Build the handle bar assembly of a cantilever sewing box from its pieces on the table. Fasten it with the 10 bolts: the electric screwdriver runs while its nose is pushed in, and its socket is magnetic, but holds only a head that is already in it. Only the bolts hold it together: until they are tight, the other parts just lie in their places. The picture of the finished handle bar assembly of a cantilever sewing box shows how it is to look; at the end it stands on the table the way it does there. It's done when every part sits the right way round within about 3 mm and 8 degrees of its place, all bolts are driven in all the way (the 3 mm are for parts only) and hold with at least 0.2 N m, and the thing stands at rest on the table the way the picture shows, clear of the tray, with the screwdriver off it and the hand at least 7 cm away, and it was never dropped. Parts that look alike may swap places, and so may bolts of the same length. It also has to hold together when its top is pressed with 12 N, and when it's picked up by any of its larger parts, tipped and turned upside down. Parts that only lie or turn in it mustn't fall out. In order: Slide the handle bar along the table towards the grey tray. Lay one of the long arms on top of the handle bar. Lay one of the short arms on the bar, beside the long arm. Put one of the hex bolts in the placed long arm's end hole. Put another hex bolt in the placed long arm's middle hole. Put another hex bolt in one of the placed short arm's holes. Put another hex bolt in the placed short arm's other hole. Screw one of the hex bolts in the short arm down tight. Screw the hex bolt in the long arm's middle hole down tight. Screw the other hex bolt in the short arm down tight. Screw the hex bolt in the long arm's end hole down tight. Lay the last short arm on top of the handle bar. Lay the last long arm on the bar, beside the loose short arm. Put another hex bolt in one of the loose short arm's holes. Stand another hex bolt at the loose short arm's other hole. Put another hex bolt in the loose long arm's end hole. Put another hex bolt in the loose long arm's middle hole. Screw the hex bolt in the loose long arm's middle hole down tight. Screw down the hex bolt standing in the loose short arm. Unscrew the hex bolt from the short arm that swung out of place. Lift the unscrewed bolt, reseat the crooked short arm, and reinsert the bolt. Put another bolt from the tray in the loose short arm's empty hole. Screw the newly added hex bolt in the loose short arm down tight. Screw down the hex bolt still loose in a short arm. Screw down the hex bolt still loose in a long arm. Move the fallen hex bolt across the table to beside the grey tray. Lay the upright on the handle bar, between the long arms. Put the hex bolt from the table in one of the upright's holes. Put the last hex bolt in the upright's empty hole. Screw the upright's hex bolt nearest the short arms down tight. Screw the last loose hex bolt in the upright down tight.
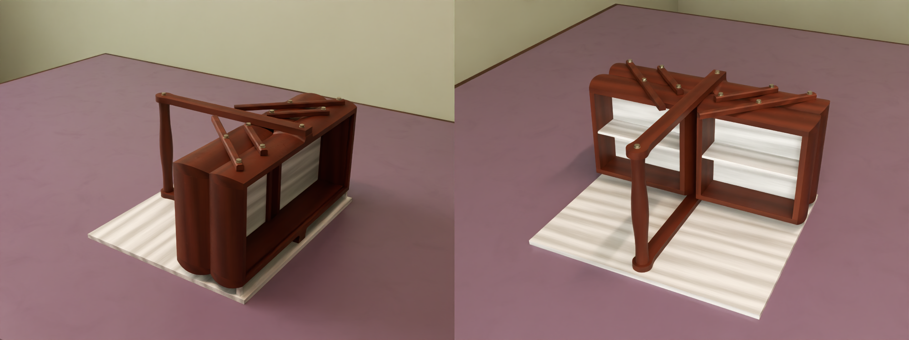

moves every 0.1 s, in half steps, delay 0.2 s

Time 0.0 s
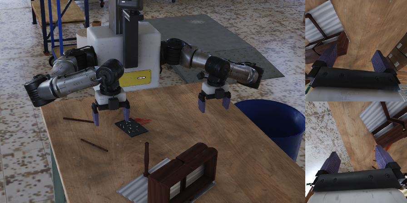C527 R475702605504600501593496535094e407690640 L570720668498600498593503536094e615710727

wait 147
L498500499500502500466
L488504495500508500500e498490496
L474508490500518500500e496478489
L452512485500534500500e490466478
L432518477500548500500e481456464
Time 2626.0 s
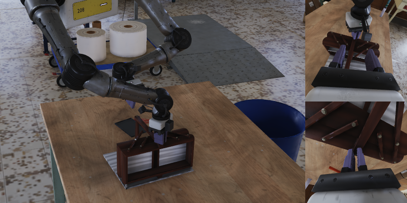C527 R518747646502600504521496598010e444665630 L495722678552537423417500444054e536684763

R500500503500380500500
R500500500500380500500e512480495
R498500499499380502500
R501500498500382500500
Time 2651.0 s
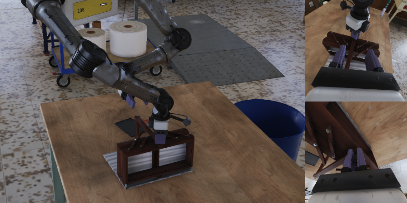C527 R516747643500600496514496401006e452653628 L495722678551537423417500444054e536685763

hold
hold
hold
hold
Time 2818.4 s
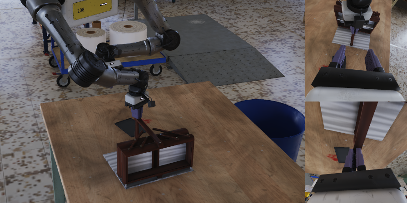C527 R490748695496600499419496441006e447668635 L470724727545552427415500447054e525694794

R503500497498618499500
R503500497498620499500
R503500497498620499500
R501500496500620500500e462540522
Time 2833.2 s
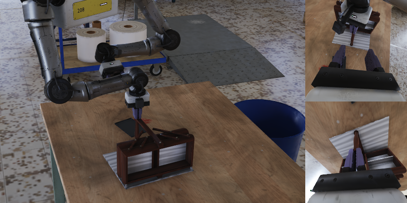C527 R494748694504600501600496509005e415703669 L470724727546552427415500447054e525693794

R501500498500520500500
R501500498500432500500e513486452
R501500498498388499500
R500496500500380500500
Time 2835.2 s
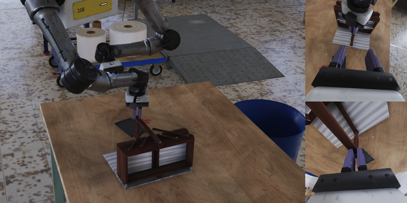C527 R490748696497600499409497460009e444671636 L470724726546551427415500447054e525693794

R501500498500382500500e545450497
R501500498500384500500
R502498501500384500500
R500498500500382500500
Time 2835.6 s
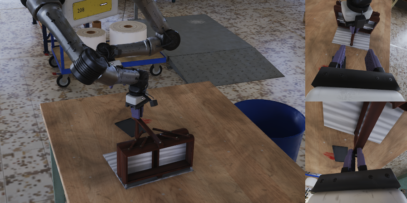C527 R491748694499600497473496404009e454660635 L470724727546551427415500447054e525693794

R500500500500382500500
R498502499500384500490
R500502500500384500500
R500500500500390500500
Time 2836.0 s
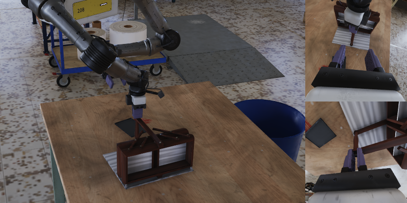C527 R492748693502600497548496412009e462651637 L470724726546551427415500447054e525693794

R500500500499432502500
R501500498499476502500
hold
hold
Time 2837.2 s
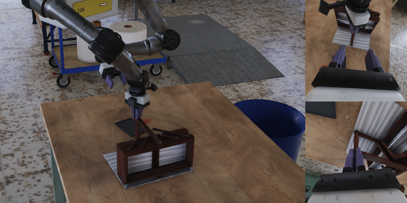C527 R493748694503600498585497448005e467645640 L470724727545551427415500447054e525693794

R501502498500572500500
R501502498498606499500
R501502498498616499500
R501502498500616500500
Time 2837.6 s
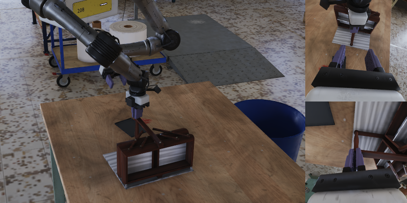C527 R492748693501600497553496416005e463650638 L470724727545552427415500447054e525693794

R501502498500618500500
R501502498500618500500
R501502498498618499500
R501502498500618500500
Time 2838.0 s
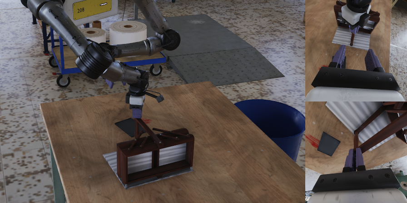C527 R491748694498600497470497405005e454660635 L470724727545552427415500447054e525693794

R501502498500616500500e463540502
R501500498500616500500
R501500498500618500500
R502500501500616500500
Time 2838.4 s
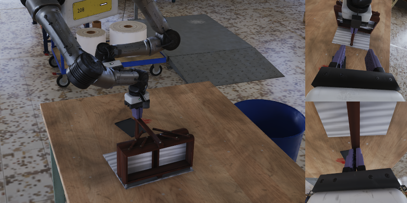C527 R490748695496600499407496463005e445669636 L470724727546551427415500447054e525693794

R502500501501616498500
R503500503501616498500
R503502503501618498500e463542524
R504502501500618500500
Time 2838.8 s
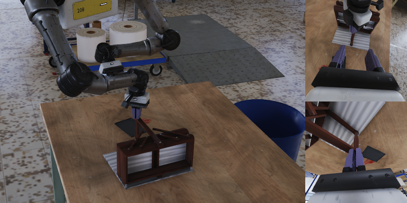C527 R491748697497600502412496547005e436680639 L470724726545552427415500447054e525693794

R504502501500616500500
R504502498500616500500
R504502498500616497500
R504502498498616499500e466538539
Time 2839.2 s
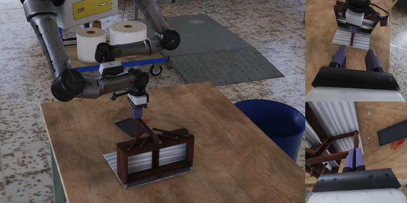C527 R493748697499600504480496598005e428689646 L470724727545552427415500447054e525693794

R503502497500616500500
R501502498500618500500
R501502498498616499500
R500502500498616499500e471532557
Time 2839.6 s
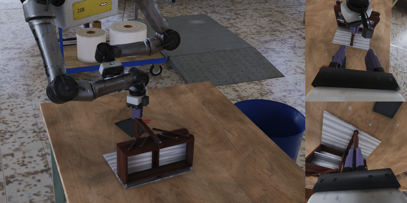C527 R494748696503600503563496578005e421697656 L470724727545552427415500447054e525693794

R500502500500616500500
R500502500500616500500
R502502501501618498500e476524572
R502500501500564497515
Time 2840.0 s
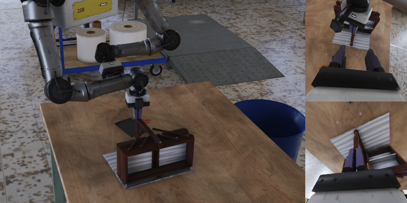C527 R494748694503600500600497502005e415704669 L470724727545552427415500447054e525693794

R502500501498472499505
R503498500500406500500
R502498501500384500500e528472429
R502498501500382500500
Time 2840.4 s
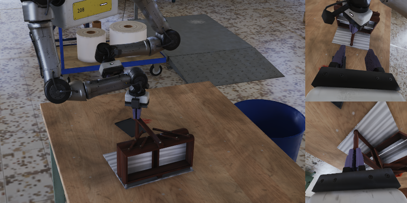C527 R494748694504600500600496506014e415703669 L470724727546551427415500447054e525693794

R502498501500384500500
R502498501502384501500
R500498500502384501500e535462443
R500500500502384501500
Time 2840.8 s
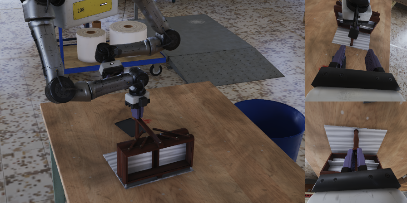C527 R494748696503600502559496581010e421697655 L470724727545551427415500447054e525693794

R500500500500384500500
R499500502500384500500
R499500502502384501500e539456462
R500498500502384501500
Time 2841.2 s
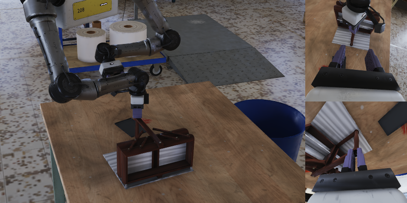C527 R492748697500600504465497594010e429688645 L470724727545551427415500447054e525693794

R501498498500384500500
R500500500500384500500
R499500502502384501500
R500498500500384500500
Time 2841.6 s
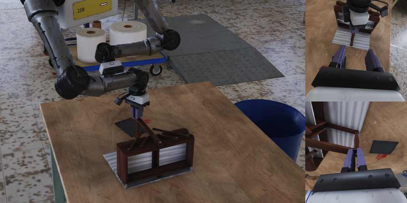C527 R491748697497600502410497543010e437679639 L470724727546551427415500447054e525693794

R500498500500386500500e544452486
R502500501500384500500
R503500500500384500500
R500500500500384500500
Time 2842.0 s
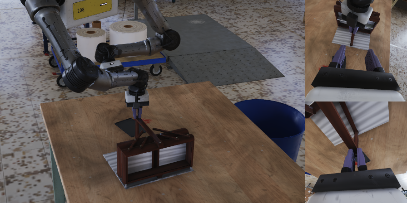C527 R490748695497600499414497449010e446669635 L470724727546551427415500447054e525693794

R500498500500384500500
R500498500500384500500
R500500500500384500500
R498502499499386502500
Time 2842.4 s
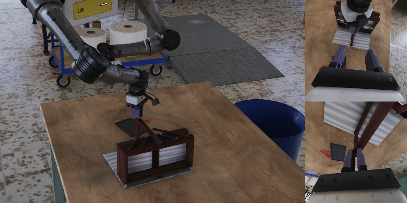C527 R491748694500600496484496401010e455659635 L470724726546551427415500447054e525693794

R500502500499384502500
R502502501502384501490
R500500500502384501500
R498500499500410500500e532462518
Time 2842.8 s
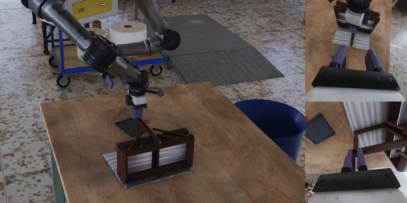C527 R492748693502600497557496418010e463650638 L470724727546551427415500447054e525693794

R500500500500456500500
hold
hold
hold
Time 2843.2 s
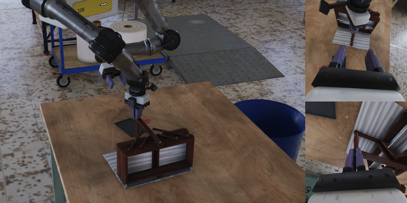C527 R493748694503600498585496448005e467645640 L470724727546551427415500447054e525693794

hold
hold
hold
hold
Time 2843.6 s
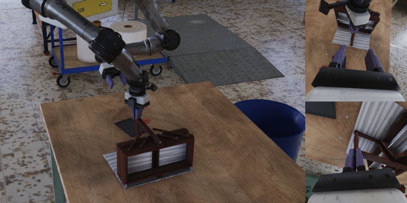C527 R493748694503600498585496448005e467645640 L470724727545551427415500447054e525693794

hold
hold
hold
hold
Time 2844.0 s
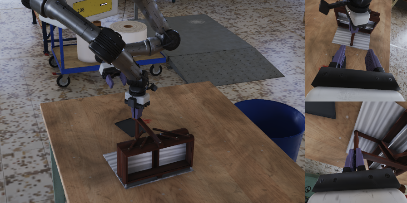C527 R493748694503600498585496447005e467645640 L470724727545551427415500447054e525693794

hold
hold
hold
hold
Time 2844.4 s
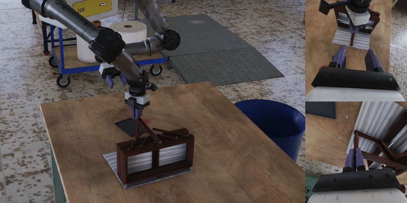C527 R493748694503600498585496447005e467645640 L470724727545551427415500447054e525693794

hold
hold
hold
hold
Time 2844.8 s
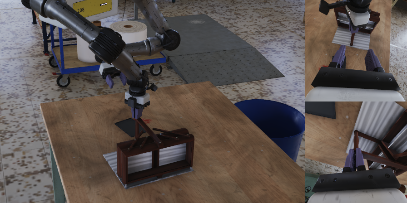C527 R493748694503600498585496447005e467645640 L470724727545551427415500447054e525693794

hold
hold
hold
hold
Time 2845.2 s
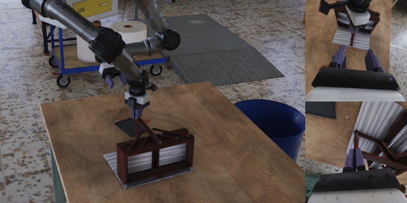C527 R493748694503600498585496447005e467645640 L470724727545551427415500447054e525693794

hold
hold
hold
hold
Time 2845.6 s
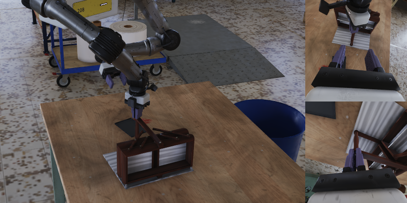C527 R493748694503600498585496447005e467645640 L470724727545551427415500447054e525693794

hold
hold
hold
hold
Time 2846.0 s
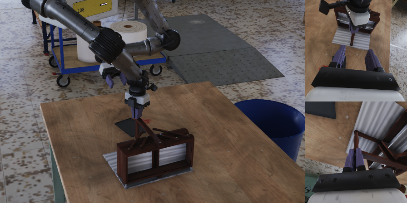C527 R493748694503600498585496447005e467645640 L470724727545551427415500447054e525693794

hold
hold
hold
hold
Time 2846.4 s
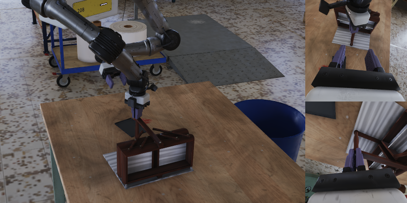C527 R493748694503600498585496447005e467645640 L470724727545551427415500447054e525693794

hold
hold
hold
hold
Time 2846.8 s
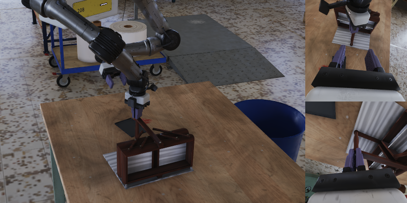C527 R493748694503600498585496447005e467645640 L470724727545551427415500447054e525693794

hold
hold
hold
hold
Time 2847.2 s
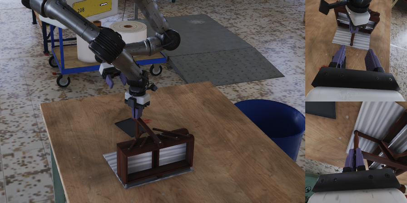C527 R493748694503600498585496447005e467645640 L470724727545551427415500447054e525693794

hold
hold
hold
hold
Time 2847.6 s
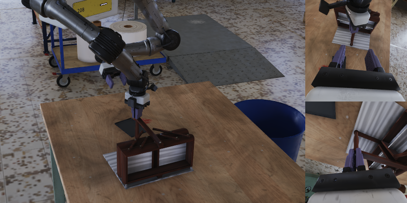C527 R493748694503600498585496447005e467645640 L470724727545551427415500447054e525693794

R499502502 L504510480495486496500
R497506500 L511528448489468491500e440536477
R494510500 L513536431486458488500e413548484
R493514502 L515536438486456488500e402546493
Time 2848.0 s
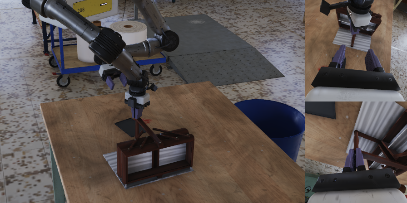C527 R493748694503600498585496447005e467645640 L471727721555547431422501438054e519697791

R492520501 L511528454489466491500e417534494
R489524501 L505518473494478495500
R489526501500522500500 L502510489497488497500e470510498
R489528501500554503500
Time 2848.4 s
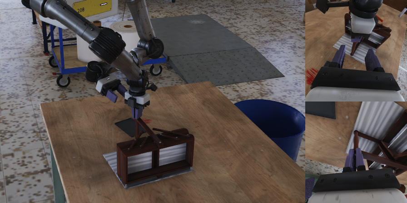C527 R493748693504600498584495446005e467645640 L474733710575537445441500419054e503704789

R489528501500580503500 L496500502
R489528501500596503500e445574484
R489528501502602501500
R489528501502604501500
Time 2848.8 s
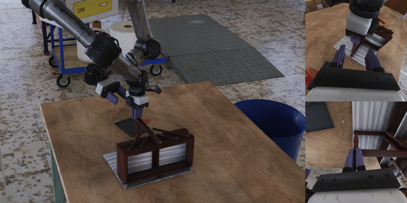C527 R492748693502600496539496408005e461653637 L474734709575537446441500419054e501705789

R489528501500600503500
R489528498500596503500
R489528498500586503500
R489528498499570502500
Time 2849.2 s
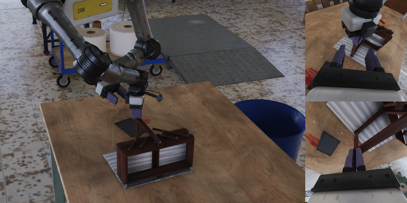C527 R491748694499600497477497403005e452662635 L474734709575537446441500419054e501705789

R489528498499550502500
R489528498500532503500
R489528498500518503500
hold
